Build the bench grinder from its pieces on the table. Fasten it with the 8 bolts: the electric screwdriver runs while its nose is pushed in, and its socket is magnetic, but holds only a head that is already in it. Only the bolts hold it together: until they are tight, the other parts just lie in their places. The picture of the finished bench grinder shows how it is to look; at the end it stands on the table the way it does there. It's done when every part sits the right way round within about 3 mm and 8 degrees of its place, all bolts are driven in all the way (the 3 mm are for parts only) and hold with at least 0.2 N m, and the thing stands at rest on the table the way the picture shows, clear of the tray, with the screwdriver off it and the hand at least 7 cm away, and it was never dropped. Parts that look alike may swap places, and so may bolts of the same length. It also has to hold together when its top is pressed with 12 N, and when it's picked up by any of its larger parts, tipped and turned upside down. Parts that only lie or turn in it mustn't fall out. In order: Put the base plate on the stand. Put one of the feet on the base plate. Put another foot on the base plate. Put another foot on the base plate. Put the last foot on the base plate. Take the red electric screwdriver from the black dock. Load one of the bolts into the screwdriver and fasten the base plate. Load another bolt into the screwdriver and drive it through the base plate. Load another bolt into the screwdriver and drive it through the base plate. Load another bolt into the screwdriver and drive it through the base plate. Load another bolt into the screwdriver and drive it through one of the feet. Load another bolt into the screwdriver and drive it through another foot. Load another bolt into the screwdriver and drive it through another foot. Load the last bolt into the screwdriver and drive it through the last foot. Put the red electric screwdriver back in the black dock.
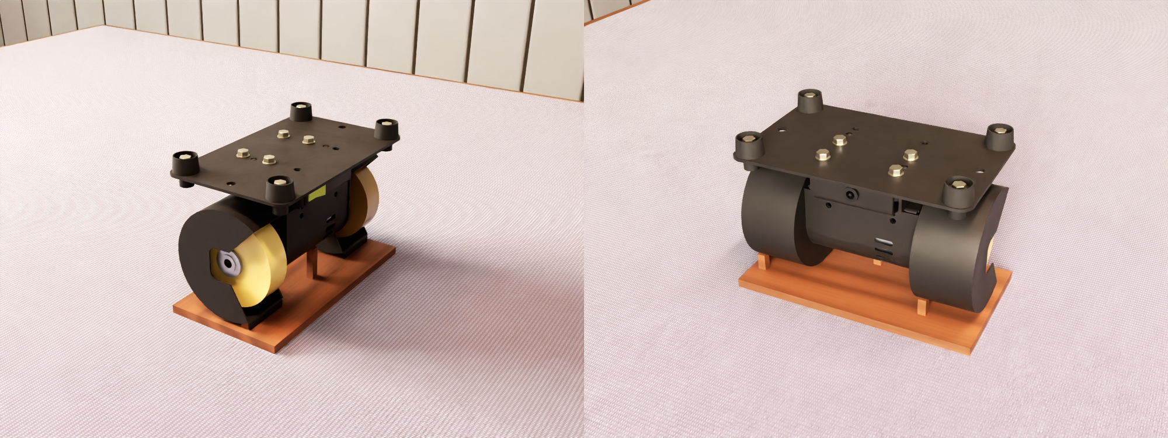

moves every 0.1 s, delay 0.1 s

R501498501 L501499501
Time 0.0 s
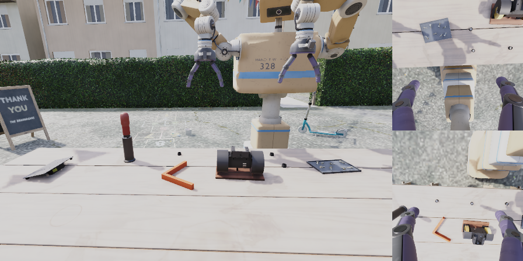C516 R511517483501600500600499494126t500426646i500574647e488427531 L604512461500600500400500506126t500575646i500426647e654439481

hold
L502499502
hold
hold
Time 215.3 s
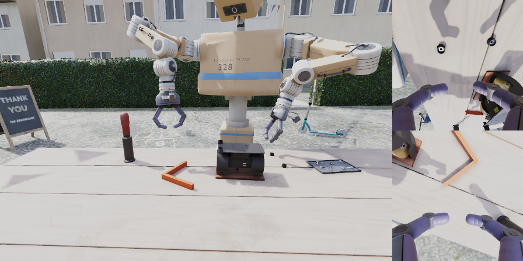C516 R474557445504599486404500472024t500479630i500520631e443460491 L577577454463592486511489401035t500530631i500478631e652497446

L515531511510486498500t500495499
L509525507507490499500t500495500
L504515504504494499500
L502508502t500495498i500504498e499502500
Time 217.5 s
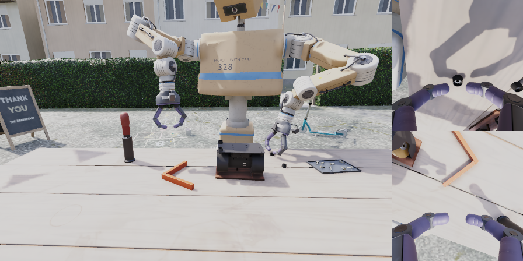C516 R474557444504599486404500472024t500479630i500520631e443460491 L581590457468594491527500404024t500520630i500480630e653504449

L501505501
L501505501
hold
L500500501
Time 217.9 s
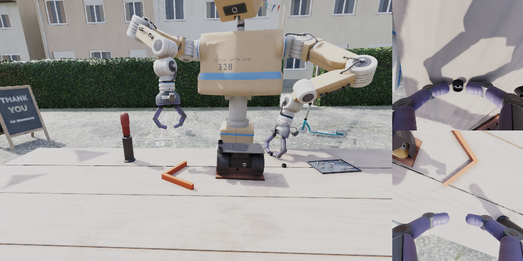C516 R474557444504599486404500472024t500479630i500520631e443460491 L581593457468594490527500404023t500520630i500480630e653506450

Lt500495500i500504500
hold
Li500504500
Lt500497500i500504500
Li500504501
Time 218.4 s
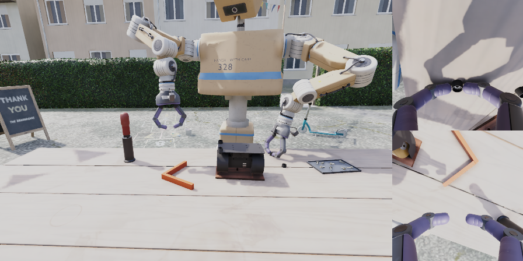C516 R474558444504599486404500472024t500479630i500520631e443460491 L581593457468594490527500404014t500515630i500484630e653506450

Lt500501501i500500501
Lt500501500i500501500
Li500501499
Lt500499499i500502499
hold
Lt500499500
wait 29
L500496501
L500491500
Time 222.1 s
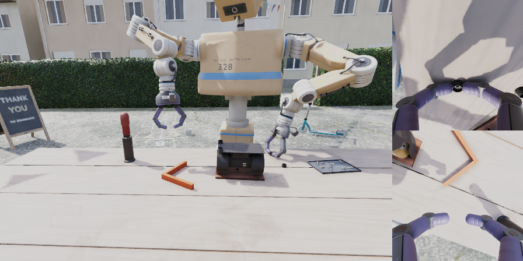C516 R474558444504599486404500472024t500479630i500520631e443460491 L581593457468594491527500404014t500515630i500485630e653506450

L497483497500501501500
L493476494500502500500
L489469486500503500500
L485464480500504500500
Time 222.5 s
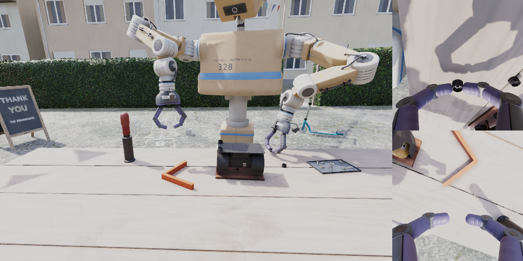C516 R474557444504599486404500472024t500479630i500520631e443460491 L579585455467594491525500403014t500516630i500485630e651499447

L483464474500505500500
L482465468500505499500e484470487
L481468465500505499500
L481471463500506500500
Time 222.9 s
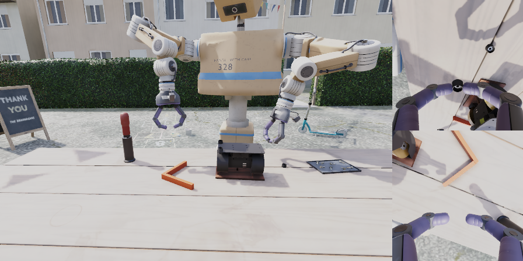C516 R474557444504599486404500472024t500479630i500520631e443459491 L571570442467594493519500402014t500516630i500485630e644487442

L479473460500506500500
L478476458500505500500
L477482457499505500500
L479489457499505500500
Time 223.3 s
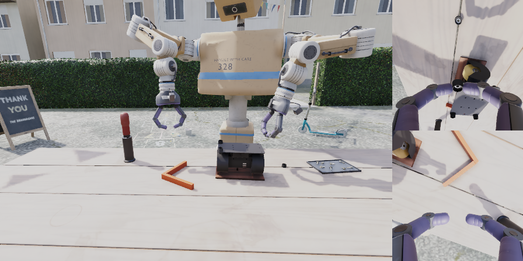C516 R474558444504599486404500472024t500479630i500520631e443459491 L561559424467594497510500400013t500516630i500485630e633480439

L481498461499504500500
L484506468499504500500
L490514478499503500500
L495517487
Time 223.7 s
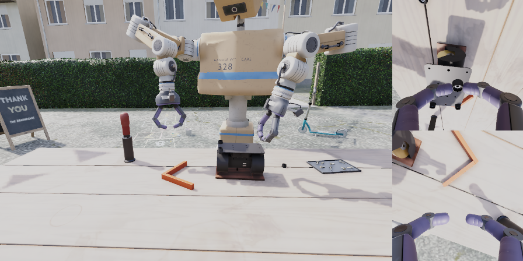C516 R474558444504599486404500472024t500479630i500520631e443459491 L552560408467594500503501400013t500516630i500485630e618480439

L499514495498501500500
L500509500
hold
hold
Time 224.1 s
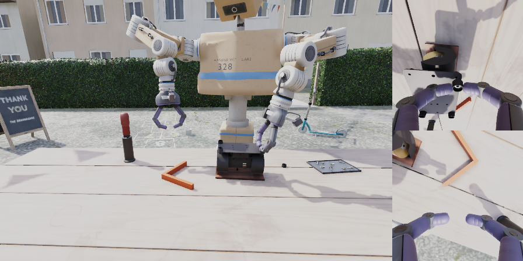C516 R474558445504599486404500472024t500479630i500520631e443459491 L551565406467594499501500400013t500516630i500485630e615483439

L501499501
hold
hold
hold
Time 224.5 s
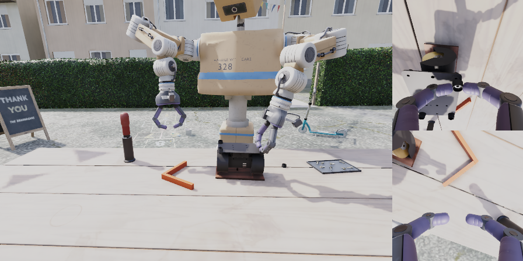C516 R474558444504599486404500472024t500479630i500520631e443459491 L551566406467594499501499400013t500516630i500485630e615483439

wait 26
L502499502
L503500503
L505501504
L504501504
L502501503
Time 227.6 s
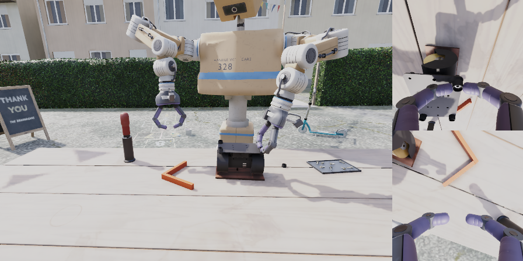C516 R474558444504599486404500472024t500479630i500520631e443459491 L552566407467594499501499400013t500516630i500485630e617483439

hold
hold
L501499501
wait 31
L500499501
